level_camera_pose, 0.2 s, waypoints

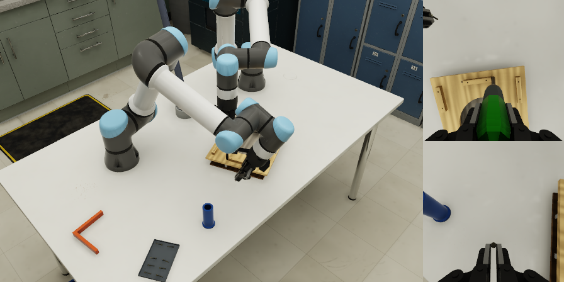R 75 1070 1052, -48 87 9, 20 1 98, 6. L 32 984 1233, -1 100 -1, -85 0 52, 30. Camera 1202, -2 65 76, 100 3 0
R519768513452587509520501598006 L508746558499600499415500552030

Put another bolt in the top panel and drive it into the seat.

R519768513452587509520501598000 L508742559500600499415500552018
